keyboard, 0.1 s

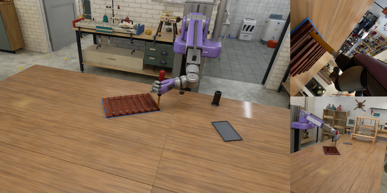R 58 526 987, -85 9 52, -50 17 -85, 0, tips 36 64 103, 19 31 73, 5 29 74, -8 26 68, -20 28 65. Base. Camera 663, 3 52 86, 100 -5 0

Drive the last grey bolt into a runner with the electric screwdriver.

-
